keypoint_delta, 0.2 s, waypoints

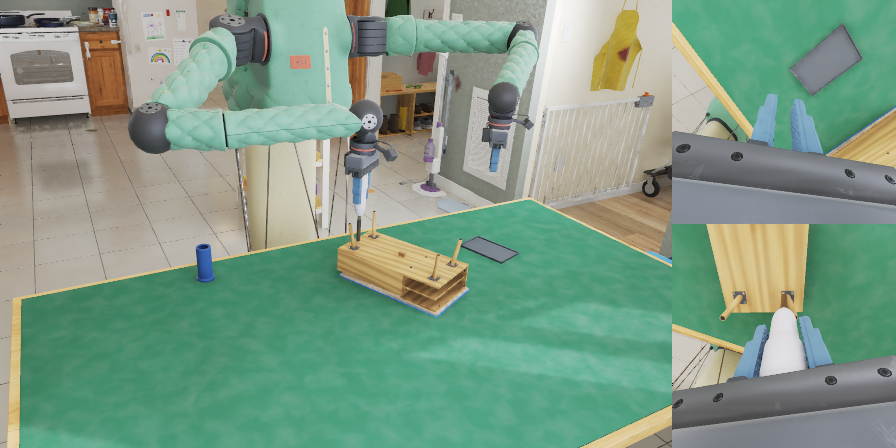R 77 540 1355, -1 100 0, -44 0 -90, 35. L 488 534 1610, 0 100 0, -21 0 -98, 17. Base. Camera 766, 1 42 91, 100 -2 0

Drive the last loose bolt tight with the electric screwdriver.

R493496486483499469519500529 L500500500 B500500500
